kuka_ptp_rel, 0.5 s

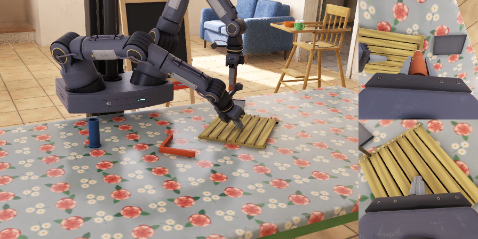R joints -37 94 14 41 12 41 105, 443 376 791, -15 63 -76, 97 24 1, 0. L joints 7 6 -37 119 -17 43 15, 275 436 922, -1 1 -100, -73 69 1, 34. Torso joints 507. Base. Camera 1851 -559 1446, -84 40 -36, 42 91 2

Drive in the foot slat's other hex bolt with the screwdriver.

L: GRIP(0.0)
